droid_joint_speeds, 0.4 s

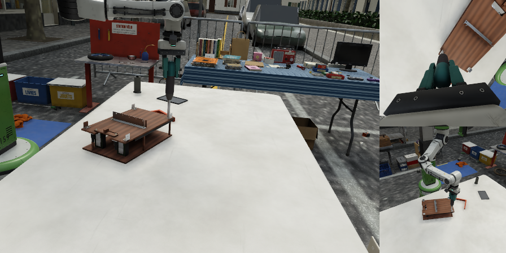R joints 60 73 -85 78 -110 91 83, 850 -179 1017, 2 -4 -100, -92 -39 0, 32. Torso joints 548. Base. Camera 1051 -1332 1266, -9 93 -36, 99 13 7

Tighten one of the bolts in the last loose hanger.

[0.00, 0.03, 0.02, 0.01, 0.01, 0.02, 0.04, 1.00, 0.000, 0.000, 0.000, 0.000]
